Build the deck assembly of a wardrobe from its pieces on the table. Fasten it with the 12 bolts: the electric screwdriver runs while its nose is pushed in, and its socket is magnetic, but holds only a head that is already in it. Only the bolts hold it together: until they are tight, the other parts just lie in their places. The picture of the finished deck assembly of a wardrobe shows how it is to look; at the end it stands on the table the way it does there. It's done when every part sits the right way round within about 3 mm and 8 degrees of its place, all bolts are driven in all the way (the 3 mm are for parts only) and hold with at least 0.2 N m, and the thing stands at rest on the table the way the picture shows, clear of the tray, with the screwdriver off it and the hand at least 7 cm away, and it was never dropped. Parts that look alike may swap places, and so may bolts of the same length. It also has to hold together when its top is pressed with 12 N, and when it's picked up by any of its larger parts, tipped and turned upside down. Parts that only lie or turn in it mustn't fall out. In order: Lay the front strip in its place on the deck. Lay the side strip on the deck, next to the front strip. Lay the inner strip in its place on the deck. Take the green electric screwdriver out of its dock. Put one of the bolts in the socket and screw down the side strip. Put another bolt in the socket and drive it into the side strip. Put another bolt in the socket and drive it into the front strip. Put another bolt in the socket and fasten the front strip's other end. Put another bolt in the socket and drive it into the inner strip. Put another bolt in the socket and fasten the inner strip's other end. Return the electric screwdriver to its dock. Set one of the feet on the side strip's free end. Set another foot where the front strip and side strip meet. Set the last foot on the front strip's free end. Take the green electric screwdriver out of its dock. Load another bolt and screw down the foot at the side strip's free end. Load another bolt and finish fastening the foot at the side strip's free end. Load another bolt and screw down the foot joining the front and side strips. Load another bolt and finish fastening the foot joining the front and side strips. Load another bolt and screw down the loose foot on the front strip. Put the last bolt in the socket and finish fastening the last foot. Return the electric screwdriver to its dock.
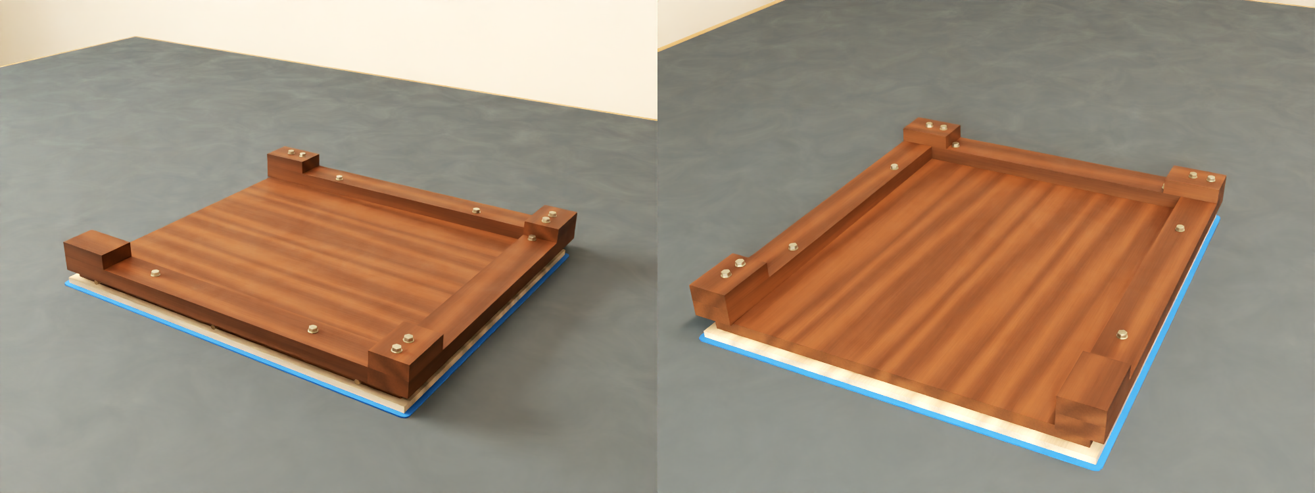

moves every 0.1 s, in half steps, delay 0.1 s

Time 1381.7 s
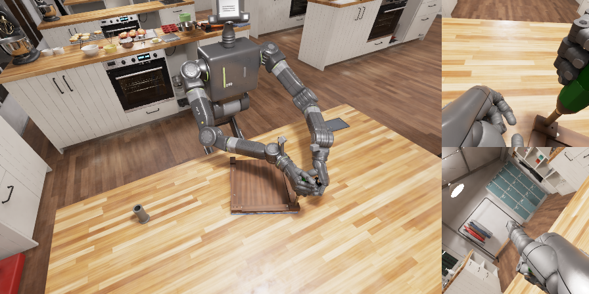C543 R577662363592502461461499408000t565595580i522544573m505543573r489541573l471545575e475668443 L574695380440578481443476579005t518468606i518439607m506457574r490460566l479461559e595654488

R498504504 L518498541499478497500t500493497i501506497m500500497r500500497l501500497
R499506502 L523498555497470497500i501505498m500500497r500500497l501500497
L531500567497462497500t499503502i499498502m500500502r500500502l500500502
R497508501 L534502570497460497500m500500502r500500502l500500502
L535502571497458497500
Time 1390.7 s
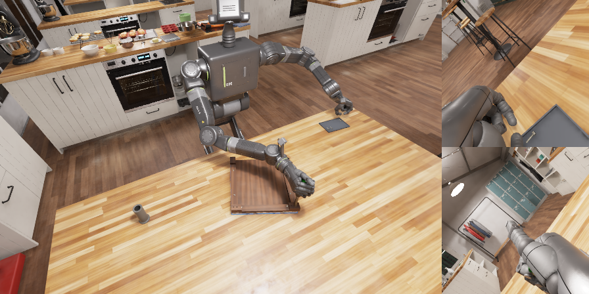C543 R577664363592503461461499408000t566595580i522543572m505543573r489541572l471545575e476669444 L669705519506600500401506487003t517466607i518440608m507457574r490460566l479461559e620640590

hold
hold
hold
hold
hold
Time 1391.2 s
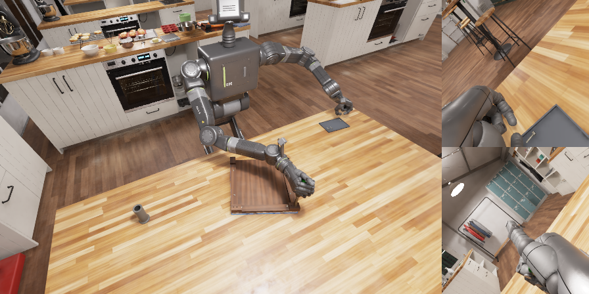C543 R577664363592503461461499408000t566595580i522543572m505543573r489541572l471545575e476669444 L669705519506600500401506487003t517466607i518440608m507457574r490460566l479461559e620640590

hold
hold
hold
hold
hold
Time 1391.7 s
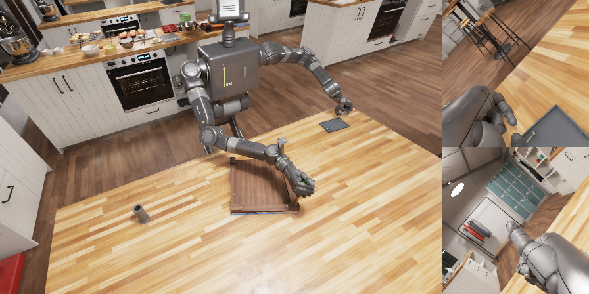C543 R577664363592503461461499408000t566595580i522543572m505543573r489541572l471545575e476669444 L669705519506600500401506487003t517466607i518440608m507457574r490460566l479461559e620640590

hold
hold
hold
hold
hold
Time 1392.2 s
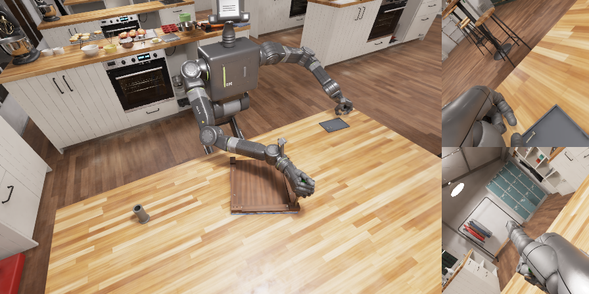C543 R577664363592503461461499408000t566595580i522543572m505543573r489541572l471545575e476669444 L669705519506600500401506487003t517466607i518440608m507457574r490460566l479461559e620640590

hold
hold
hold
hold
hold
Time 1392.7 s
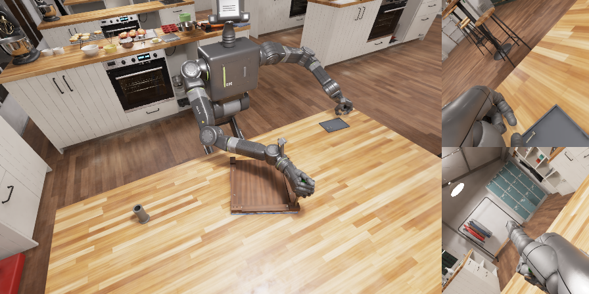C543 R577664363592503461461499408000t566595580i522543572m505543573r489541572l471545575e476669444 L669705519506600500401506487003t517466607i518440608m507457574r490460566l479461559e620640590

hold
hold
hold
hold
hold
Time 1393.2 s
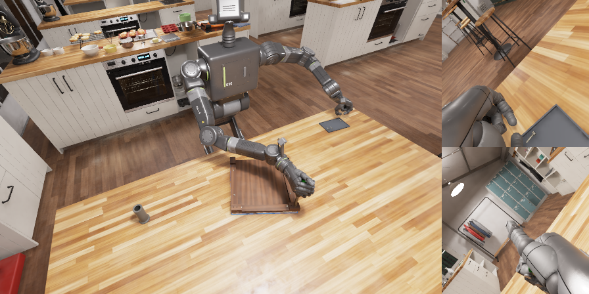C543 R577664363592503461461499408000t566595580i522543572m505543573r489541572l471545575e476669444 L669705519506600500401506487003t517466607i518440608m507457574r490460566l479461559e620640590

hold
hold
hold
hold
hold
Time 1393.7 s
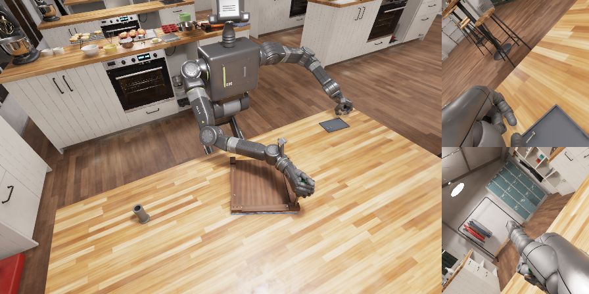C543 R577664363592503461461499408000t566595580i522543572m505543573r489541572l471545575e476669444 L669705519506600500401506487003t517466607i518440608m507457574r490460566l479461559e620640590

hold
hold
hold
hold
hold
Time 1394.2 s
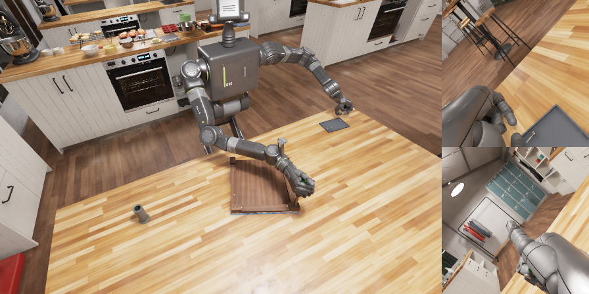C543 R577664363592503461461499408000t566595580i522543572m505543573r489541572l471545575e476669444 L669705519506600500401506487003t517466607i518440608m507457574r490460566l479461559e620640590

hold
hold
hold
hold
hold
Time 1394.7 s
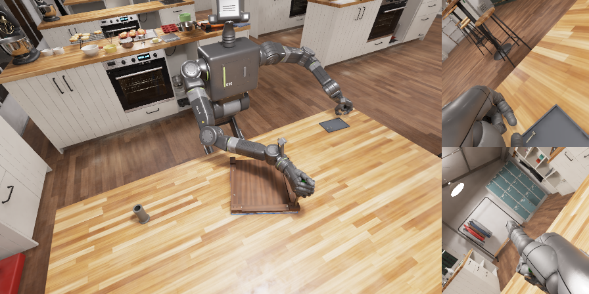C543 R577664363592503461461499408000t566595580i522543572m505543573r489541572l471545575e476669444 L669705519506600500401506487003t517466607i518440608m507457574r490460566l479461559e620640590

hold
hold
hold
hold
hold
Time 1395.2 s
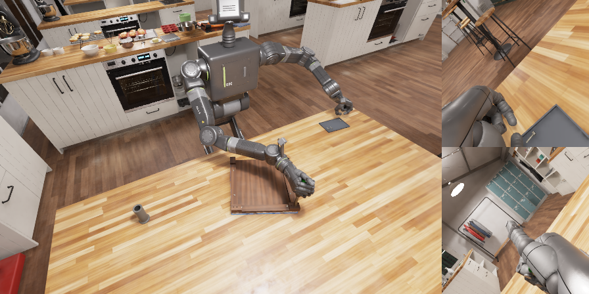C543 R577664363592503461461499408000t566595580i522543572m505543573r489541572l471545575e476669444 L669705519506600500401506487003t517466607i518440608m507457574r490460566l479461559e620640590

hold
hold
hold
hold
hold
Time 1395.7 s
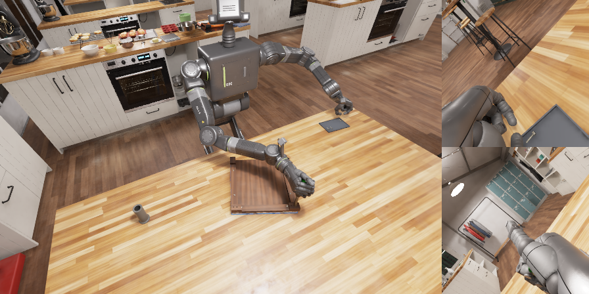C543 R577664363592503461461499408000t566595580i522543572m505543573r489541572l471545575e476669444 L669705519506600500401506487003t517466607i518440608m507457574r490460566l479461559e620640590

hold
hold
hold
hold
hold
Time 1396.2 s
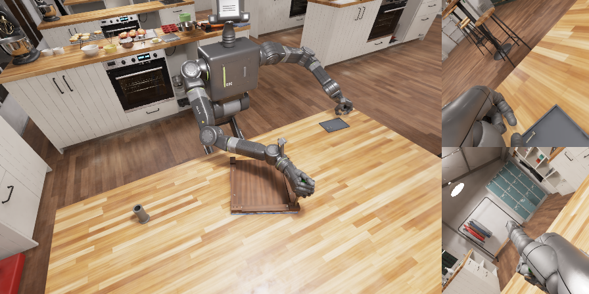C543 R577664363592503461461499408000t566595580i522543572m505543573r489541572l471545575e476669444 L669705519506600500401506487003t517466607i518440608m507457574r490460566l479461559e620640590

hold
hold
hold
hold
hold
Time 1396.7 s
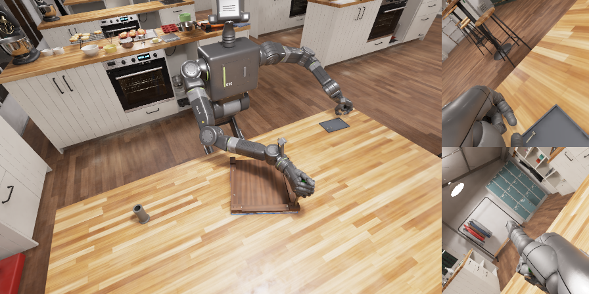C543 R577664363592503461461499408000t566595580i522543572m505543573r489541572l471545575e476669444 L669705519506600500401506487003t517466607i518440608m507457574r490460566l479461559e620640590

hold
hold
hold
hold
hold
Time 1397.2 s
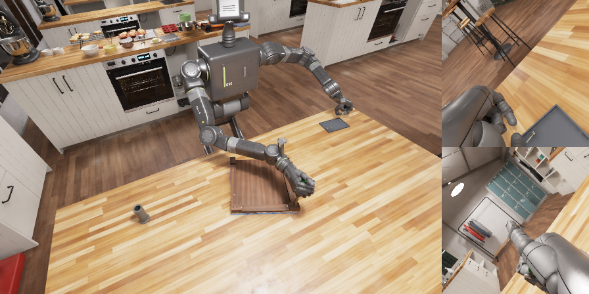C543 R577664363592503461461499408000t566595580i522543572m505543573r489541572l471545575e476669444 L669705519506600500401506487003t517466607i518440608m507457574r490460566l479461559e620640590

hold
hold
hold
hold
hold
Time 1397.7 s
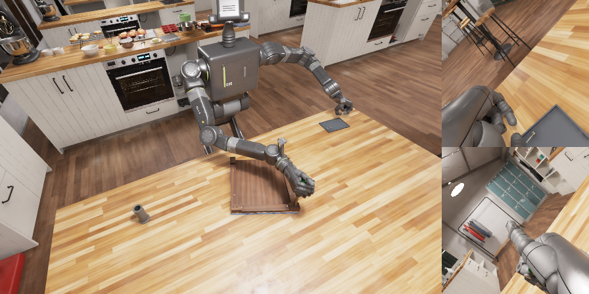C543 R577664363592503461461499408000t566595580i522543572m505543573r489541572l471545575e476669444 L669705519506600500401506487003t517466607i518440608m507457574r490460566l479461559e620640590

hold
hold
hold
hold
hold
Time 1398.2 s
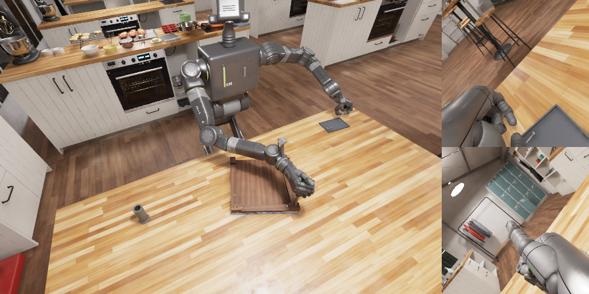C543 R577664363592503461461499408000t566595580i522543572m505543573r489541572l471545575e476669444 L669705519506600500401506487003t517466607i518440608m507457574r490460566l479461559e620640590

hold
hold
hold
hold
hold
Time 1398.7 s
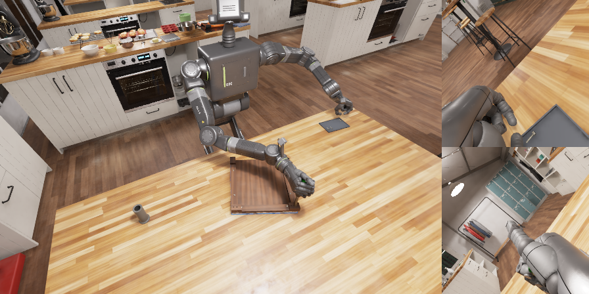C543 R577664363592503461461499408000t566595580i522543572m505543573r489541572l471545575e476669444 L669705519506600500401506487003t517466607i518440608m507457574r490460566l479461559e620640590

hold
hold
hold
hold
hold
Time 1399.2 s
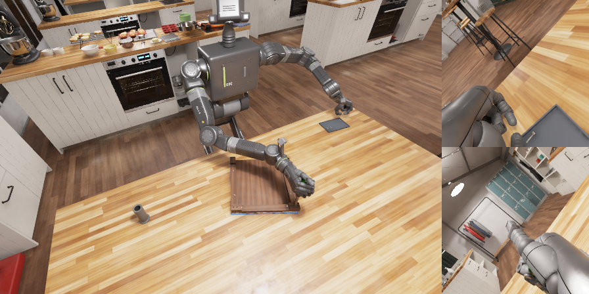C543 R577664363592503461461499408000t566595580i522543572m505543573r489541572l471545575e476669444 L669705519506600500401506487003t517466607i518440608m507457574r490460566l479461559e620640590

R496508498 L497508501502502501500
R496506498 L495522502502508501500
R498498499 L495538502502512501500
R497488501 L496548500502514501500e497508501
R497482501 L498544499500510500500
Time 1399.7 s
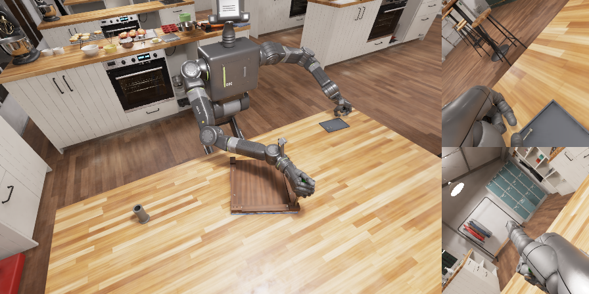C543 R577664363592503461461499408000t566595580i522543572m505543573r489541572l471545575e476669443 L669709519505600501401505491003t517466607i518440608m507457574r490460566l479461559e620641590

R496478498 L498530499
R498476499 L496512500
hold
hold
hold
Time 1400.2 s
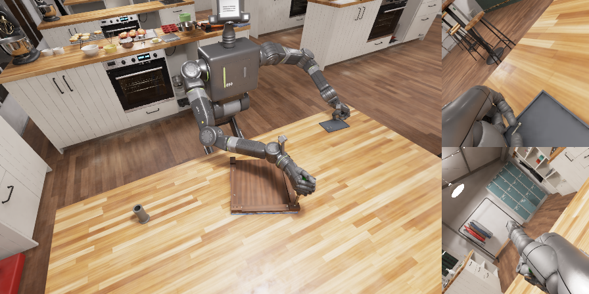C543 R577660363592502461461499408000t565595580i522543572m505543573r489541572l471545575e476668443 L669715519505600501400505495003t517466607i518440608m507457574r490460566l479461559e620643589

Li499500500
hold
R497498501
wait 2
L493500501
L488502501
L484502501
L482498501i500500501
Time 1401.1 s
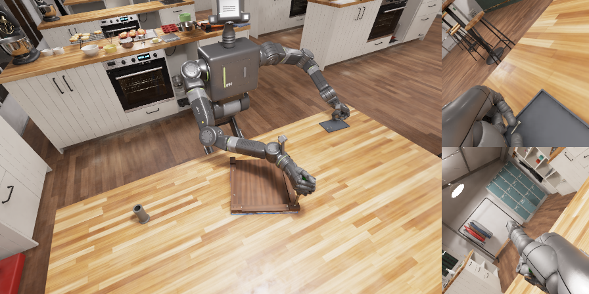C543 R577661363592502461461499408000t565595580i522543572m505543573r489541572l471545575e476668443 L668716519505600501400505495003t517466607i518440608m507457574r490460566l479461559e619643590

L482498501
L483498499
L487500499
hold
Li500500499
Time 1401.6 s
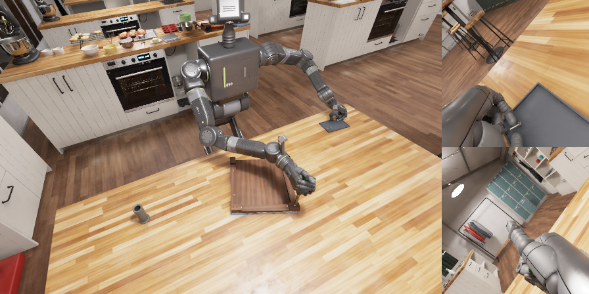C543 R577661363592502461461499408000t565595580i522543572m505543573r489541572l471545575e476668443 L664716519505600501400505495003t517466607i518440608m507457574r490460566l479461559e618644590

hold
hold
Le459564508
L499496502t501501500
L497494501
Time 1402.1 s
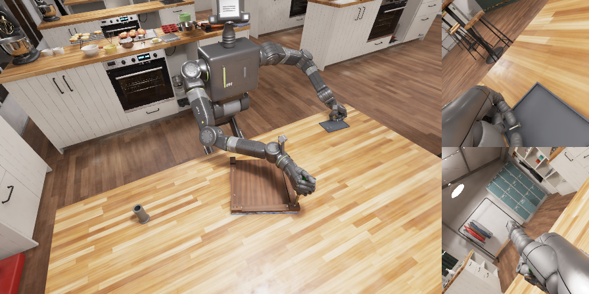C543 R577661363592502461461499408000t565595580i522543572m505543573r489541572l471545575e476668443 L664716518505600501400505496003t517466606i518440608m507457574r490460566l479461559e617647591

L499484502
L500470500
L502458501
L504456502t499500500
L502464501501502498500
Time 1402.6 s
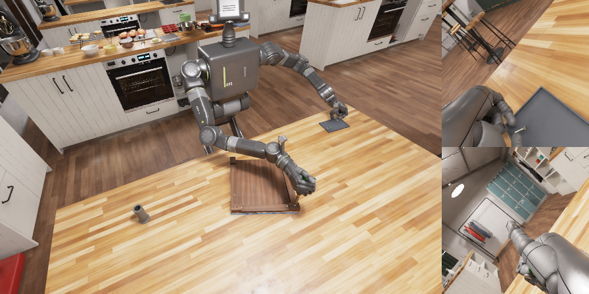C543 R577661363592502461461499408000t565595580i522543572m505543573r489541572l471545575e476668443 L665712518505600500400505495003t518467606i518440608m507457574r490460566l479461559e614650592

L502478501
hold
hold
hold
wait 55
L498504499500498500500
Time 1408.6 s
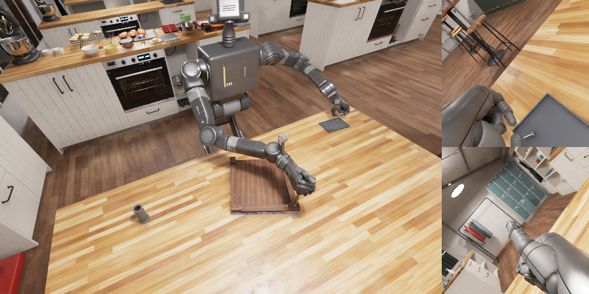C543 R577661363592502461461499408000t565595580i522543572m505543573r489541572l471545575e476668443 L665707519506600501400506496003t517467606i518440608m507457574r490460566l479461559e614649593

L498516499499498497500
L498528499499496493500
L498536499500498491500e496516494
L497532497
L498522499
